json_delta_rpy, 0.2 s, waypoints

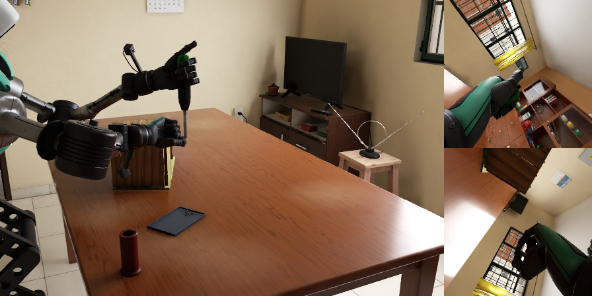R 580 -67 209, 96 -23 -18, 24 97 0, 0, tips 18 39 106, 19 52 108, 7 45 63, -10 43 56, -22 42 51. L 578 -115 432, 16 -96 24, -97 -20 -15, 0, tips 66 -95 79, 21 -37 81, 6 -28 70, -11 -29 70, -29 -43 75. Base. Camera 156 -1243 582, 39 87 -30, 91 -41 0

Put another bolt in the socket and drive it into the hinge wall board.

{"right": {"position": {"x": 0.0, "y": -0.2, "z": 0.0}, "rotation": {"roll": 0.5, "pitch": 0.1, "yaw": -0.2}, "thumb": {"thumb_x": 0.0, "thumb_y": 3.9, "thumb_z": -2.0}, "index": {"index_x": -0.1, "index_y": -2.8, "index_z": -1.9}, "middle": {"middle_x": 0.0, "middle_y": -0.8, "middle_z": 0.6}, "ring": {"ring_x": -0.1, "ring_y": 0.3, "ring_z": -0.3}, "little": {"little_x": 0.6, "little_y": -0.5, "little_z": 0.3}}, "left": {"position": {"x": -6.6, "y": -0.8, "z": -0.3}, "rotation": {"roll": 0.3, "pitch": 0.2, "yaw": -8.0}, "thumb": {"thumb_x": -2.9, "thumb_y": -1.7, "thumb_z": 0.7}, "index": {"index_x": 0.0, "index_y": -0.3, "index_z": -1.4}, "middle": {"middle_x": 0.0, "middle_y": -2.8, "middle_z": -3.8}, "ring": {"ring_x": 0.0, "ring_y": -1.3, "ring_z": -3.6}, "little": {"little_x": 0.0, "little_y": 0.2, "little_z": -0.7}}, "base": {"forward": 0.0, "left": 0.1, "turn_left": 0.0}}
